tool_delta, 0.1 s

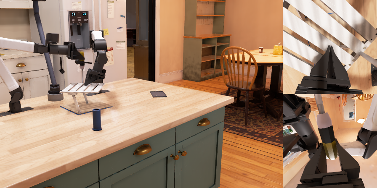R -358 259 1862, 92 10 37, -37 0 93, 27. L -330 400 1783, -30 95 -11, -37 0 93, 3. Camera 548, 0 25 97, 100 0 0

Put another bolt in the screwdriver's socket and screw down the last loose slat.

R476500496500491500490 L500500500500500500501
